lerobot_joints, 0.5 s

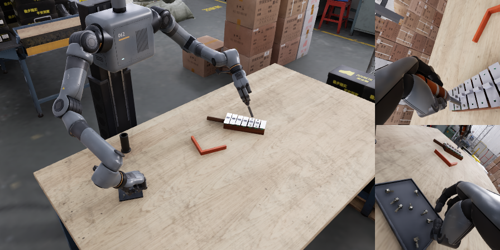R joints 18 45 -11 68 90 -84 -88, 508 -374 22, -3 11 -99, 16 98 10, 3, tips 17 32 108, 25 60 109, 6 44 75, -13 40 67. L joints -3 48 -9 117 42 -49 -26, 566 315 161, 39 19 -90, -69 71 -15, 22, tips 16 -27 123, 25 -65 124, 6 -65 124, -14 -43 56. Torso joints 703. Base. Camera 1245 -892 991, -53 60 -59, 75 66 -1
{"right_j1.pos": 18.0, "right_j2.pos": 45.0, "right_j3.pos": -10.6, "right_j4.pos": 68.1, "right_j5.pos": 90.5, "right_j6.pos": -83.6, "right_j7.pos": -87.8, "right_grip.pos": 3, "right_thumb_x.pos": 17.0, "right_thumb_y.pos": 32.4, "right_thumb_z.pos": 108.0, "right_index_x.pos": 25.1, "right_index_y.pos": 60.2, "right_index_z.pos": 109.1, "right_middle_x.pos": 5.6, "right_middle_y.pos": 44.0, "right_middle_z.pos": 74.8, "right_ring_x.pos": -13.1, "right_ring_y.pos": 40.4, "right_ring_z.pos": 66.5, "left_j1.pos": -2.6, "left_j2.pos": 48.1, "left_j3.pos": -9.5, "left_j4.pos": 117.4, "left_j5.pos": 42.3, "left_j6.pos": -48.6, "left_j7.pos": -25.5, "left_grip.pos": 22, "left_thumb_x.pos": 16.3, "left_thumb_y.pos": -27.2, "left_thumb_z.pos": 123.3, "left_index_x.pos": 25.2, "left_index_y.pos": -65.3, "left_index_z.pos": 123.7, "left_middle_x.pos": 5.6, "left_middle_y.pos": -65.1, "left_middle_z.pos": 124.4, "left_ring_x.pos": -13.5, "left_ring_y.pos": -42.6, "left_ring_z.pos": 56.5, "t1.pos": 702.8, "forward.pos": 0.0, "left.pos": 0.0, "turn_left.pos": 0.0}

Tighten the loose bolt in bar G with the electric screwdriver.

{"right_j1.pos": 17.8, "right_j2.pos": 45.0, "right_j3.pos": -10.6, "right_j4.pos": 68.2, "right_j5.pos": 90.5, "right_j6.pos": -83.6, "right_j7.pos": -87.8, "right_grip.pos": 3, "right_thumb_x.pos": 17.1, "right_thumb_y.pos": 32.9, "right_thumb_z.pos": 107.9, "right_index_x.pos": 25.4, "right_index_y.pos": 60.2, "right_index_z.pos": 109.1, "right_middle_x.pos": 5.6, "right_middle_y.pos": 44.0, "right_middle_z.pos": 74.2, "right_ring_x.pos": -13.2, "right_ring_y.pos": 40.4, "right_ring_z.pos": 66.7, "left_j1.pos": 16.6, "left_j2.pos": 49.5, "left_j3.pos": -13.4, "left_j4.pos": 105.7, "left_j5.pos": 58.4, "left_j6.pos": -64.5, "left_j7.pos": -22.0, "left_grip.pos": 6, "left_thumb_x.pos": 20.2, "left_thumb_y.pos": -58.2, "left_thumb_z.pos": 111.2, "left_index_x.pos": 25.2, "left_index_y.pos": -51.7, "left_index_z.pos": 119.2, "left_middle_x.pos": 4.6, "left_middle_y.pos": -49.0, "left_middle_z.pos": 117.8, "left_ring_x.pos": -13.4, "left_ring_y.pos": -42.3, "left_ring_z.pos": 56.8, "t1.pos": 702.9, "forward.pos": 0.0, "left.pos": 0.0, "turn_left.pos": 0.0}
